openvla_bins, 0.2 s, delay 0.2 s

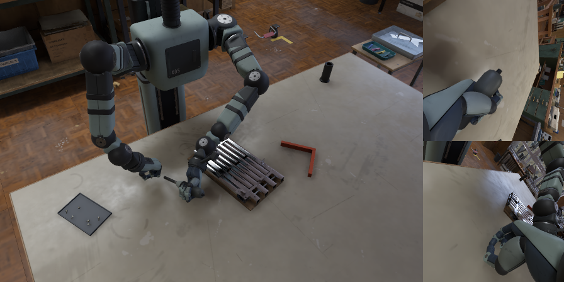R -210 128 1165, -5 74 67, 82 -36 46, 0, tips 15 33 90, 16 43 91, 5 37 54, -9 36 48. L -99 177 1046, -61 39 -69, -20 -92 -34, 0, tips 31 -55 86, 16 -28 62, 5 -27 61, -7 -24 57. Base. Camera 939, 1 -70 -71

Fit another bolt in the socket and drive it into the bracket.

135 128 137 128 122 114 1 128 128 128 128 128 128 128 128 128 128 128 128 128 128 128 128 128 128 0 128 128 128 128 128 128 128 128 128 128 128 128 128 128 128
